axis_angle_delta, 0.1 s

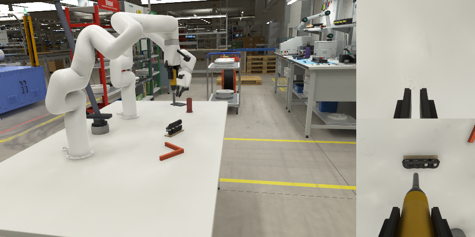R 439 38 329, 0 0 -100, -39 -92 0, 35. L 393 396 155, -25 -52 -82, -97 11 23, 10. Camera 764 -1432 507, -20 94 -27, 98 19 -4

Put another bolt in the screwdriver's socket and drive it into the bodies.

right position: 0.0 0.0 0.1; gripper: 0.0
left position: -1.6 5.2 -0.4; rotation: 0.93 -0.02 0.37 7.6; gripper: 1.0
